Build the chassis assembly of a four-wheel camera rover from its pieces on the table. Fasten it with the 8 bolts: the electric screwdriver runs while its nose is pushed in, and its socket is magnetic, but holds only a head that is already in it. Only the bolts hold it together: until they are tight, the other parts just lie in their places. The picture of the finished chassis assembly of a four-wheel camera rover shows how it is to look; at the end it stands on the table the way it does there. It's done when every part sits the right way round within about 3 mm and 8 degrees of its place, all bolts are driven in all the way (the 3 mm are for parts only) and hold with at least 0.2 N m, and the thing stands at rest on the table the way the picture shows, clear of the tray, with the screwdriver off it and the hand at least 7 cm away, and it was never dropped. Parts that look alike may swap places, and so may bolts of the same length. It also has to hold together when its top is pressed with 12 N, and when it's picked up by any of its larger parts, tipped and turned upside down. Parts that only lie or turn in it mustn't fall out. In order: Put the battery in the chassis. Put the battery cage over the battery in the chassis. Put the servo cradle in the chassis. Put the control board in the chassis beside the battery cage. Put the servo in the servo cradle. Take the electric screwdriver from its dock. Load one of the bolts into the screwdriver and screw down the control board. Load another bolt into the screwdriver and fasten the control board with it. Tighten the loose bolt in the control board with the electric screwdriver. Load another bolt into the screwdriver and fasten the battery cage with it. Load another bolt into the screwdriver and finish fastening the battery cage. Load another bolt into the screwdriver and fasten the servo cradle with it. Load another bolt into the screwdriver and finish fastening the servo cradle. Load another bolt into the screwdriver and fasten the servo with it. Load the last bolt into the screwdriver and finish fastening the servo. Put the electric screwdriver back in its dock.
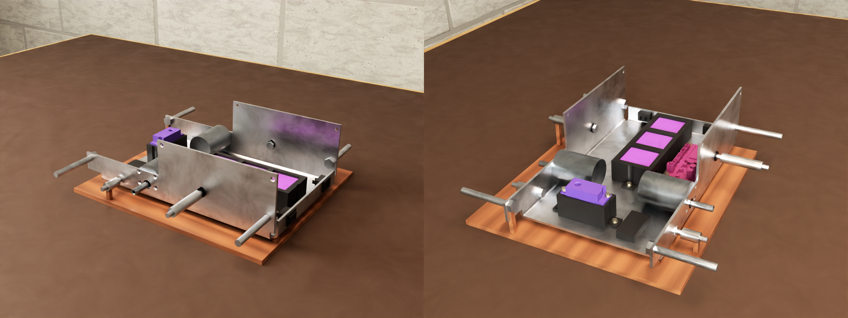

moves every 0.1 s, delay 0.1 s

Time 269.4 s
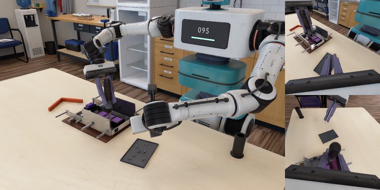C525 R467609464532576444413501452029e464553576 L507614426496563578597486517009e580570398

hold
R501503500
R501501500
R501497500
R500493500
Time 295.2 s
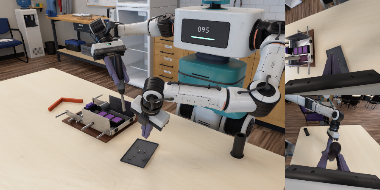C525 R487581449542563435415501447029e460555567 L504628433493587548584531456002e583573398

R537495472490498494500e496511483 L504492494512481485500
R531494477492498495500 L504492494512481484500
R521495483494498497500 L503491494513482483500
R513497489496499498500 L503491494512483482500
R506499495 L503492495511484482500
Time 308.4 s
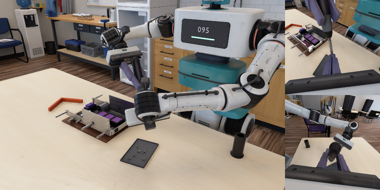C525 R502579437549550429417501444029e459560559 L506613431503566575598483511002e576568401

L500499500
hold
R500499500
L501501499
L501501497
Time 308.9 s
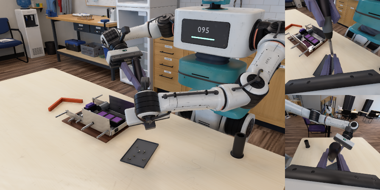C525 R502579437549550428417501444029e459560559 L506613431503566575598483511009e576568401

R499499501 L501502494500501501500
R495500503501501500500 L500502492499503503500
R489500507502501501500 L500503491498506507500
R480500513503502502500 L499504493497510512500
R472501520505504502500 L497506495496514515500
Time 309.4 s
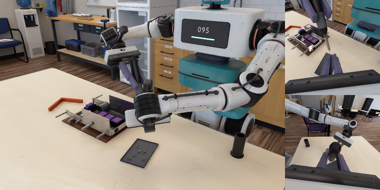C525 R497579440547553429416501446029e459558562 L506614427503568573600493502009e575567401

R465501526506505502500 L495507498494517518500
R460502529507505503500 L494507500494519520500
R458502530507505504500 L495507500494520520500
R458502530507506504500 L495507500494520519500
R457502530507506504500 L495507500494520518500
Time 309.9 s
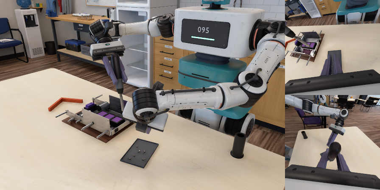C525 R474580457535565432410502456029e463551575 L503619426501577563588529463009e575567401

R457503530508506504500 L495506501493521518500
R458502530507506503500 L495506500493522518500e501498498
R461501529506506503500 L496507500493522517500
R467502525506505503500 L495506500494522517500
R474506520505504503500 L495506500494522516500
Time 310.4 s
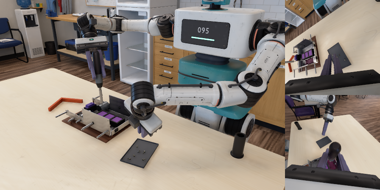C525 R455582471525574437406502465029e467546581 L500622426499584554556545431009e575567401

R482513514503503502500 L494507500493523515500
R489521509502502501500 L495507500493523515500
R495529504501501501500 L495506500493524515500
R498533501 L495507499492524514500
R500531500 L494506500492524513500
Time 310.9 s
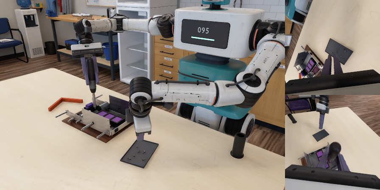C525 R449595475522576439405501468029e468546584 L496625426497590543507544410009e574568402

R500525501 L494506500493524512500e497496501
R501516501 L495506500493525512500
R500508500 L495506499492525511500
L496506500492525510500
R500500501 L495505500492526510500
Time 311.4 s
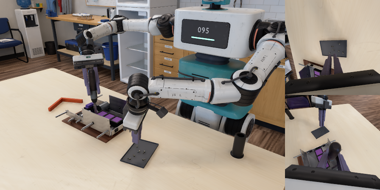C525 R449603475522576439405501468029e468547584 L492629426495595531451525416009e572567403

L495506500492526510500
L495506500492526509500
L495506500492525508500
L495507500492524507500
L496511499493520505500
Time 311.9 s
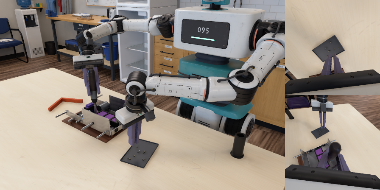C525 R449603475522576439405501468029e469546584 L490632427492597521418506444009e571566404

L496514499495514504500
L498517499497508502500e499502503
L500516500499504501500
L501512500
L501508500
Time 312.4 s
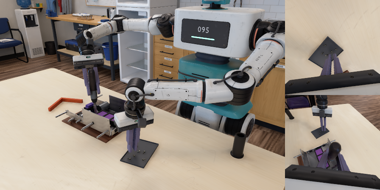C525 R449603475522576439405501468029e469546584 L489640427492598517410500457009e570568406

hold
R500499500 L500501500
hold
hold
hold
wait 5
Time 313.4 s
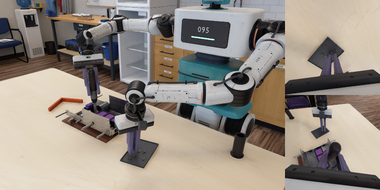C525 R449603475522576439405501468029e468546584 L489641427491598517410500456009e570569406

hold
hold
hold
hold
hold
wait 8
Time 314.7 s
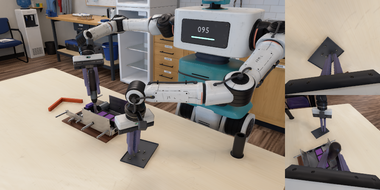C525 R449603475522576439405501468029e468546584 L489641426491598517410500456009e570569406

hold
hold
hold
hold
hold
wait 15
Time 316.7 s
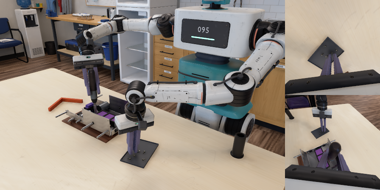C525 R449603475522576439405501468029e468546584 L489641427491598517410500456009e570569406

hold
hold
hold
hold
hold
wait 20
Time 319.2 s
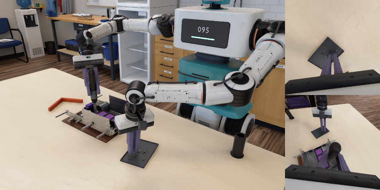C525 R449603475522576439405501468029e468546584 L489641427491598517410500456009e570569406

hold
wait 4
L500501500
L500502501
R501501500 L500504502500499500500
R501505501 L500505501
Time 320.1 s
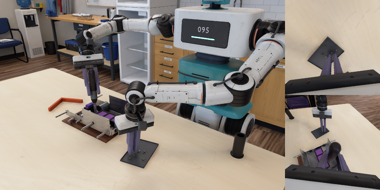C525 R449604475521576439405501468029e468546584 L489642427491598517410500456009e570569406

R501507501 L500505500
R500505501 L500504500
R500503500 L500503500
R500502500 L500502500
R500501500
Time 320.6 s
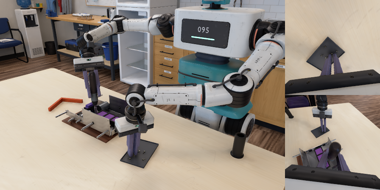C525 R449606475522576439405501468029e468547584 L489643427491598517410500456009e570570407

R500501501
R500501501 L500500500500500500491
hold
R500500500
hold
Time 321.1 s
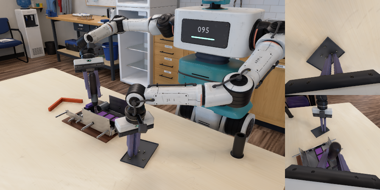C525 R449607475522576439405501468029e469547584 L489643427491598517410500456002e570570407

hold
hold
hold
hold
hold
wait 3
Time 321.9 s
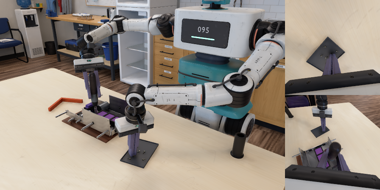C525 R449607475522576439405501468029e469547584 L489643427491598517410500456001e570570407

hold
hold
hold
hold
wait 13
R501501501
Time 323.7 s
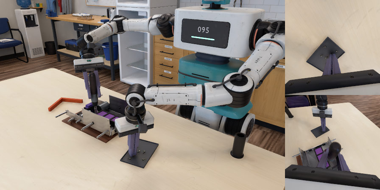C525 R449607475522576439405501468029e469547584 L489643427491598517410500456001e570570407

R502502501
R502503501
R501504501
hold
hold
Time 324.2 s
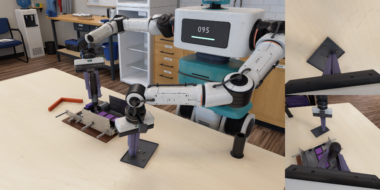C525 R449607476521576439405500468029e469546584 L489643427491598517410500456001e570570407

hold
hold
hold
hold
hold
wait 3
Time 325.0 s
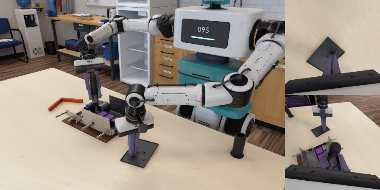C525 R450608476522576439405501468029e469547584 L489643427491598517410500456001e570570407

hold
hold
hold
hold
hold
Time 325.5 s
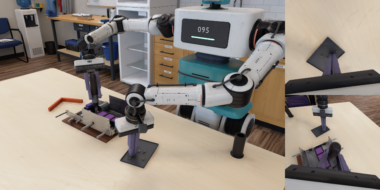C525 R450608476522577439405501468029e469547584 L489643427491598517410500456001e570570407

hold
hold
hold
hold
hold
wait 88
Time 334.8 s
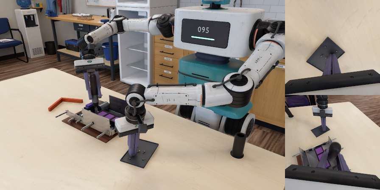C525 R450608476522577439405501468029e469547584 L489643427491598517410500456001e570570407

hold
hold
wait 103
R500501499
R500503499
R500505499
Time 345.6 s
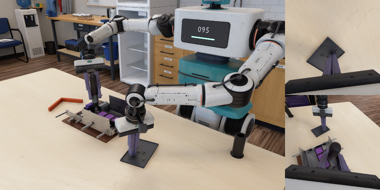C525 R450608476522577440405501468029e469547584 L489643427491598517410500456001e570570407

R500507500
R500507500 L500498500
R500507500 L500496500
L500491499500499500500
L500487499501498500500
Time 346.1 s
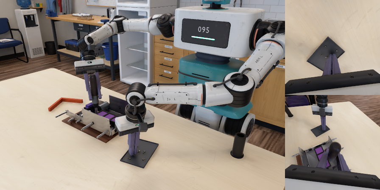C525 R450609476522577439405501468029e469547584 L489640427491598517411499455001e570569406

R500506500 L501486500502494499500
L502486501503490498500
L503488500505484497500
R500506500 L504492500507478497500
L505495500508475496500
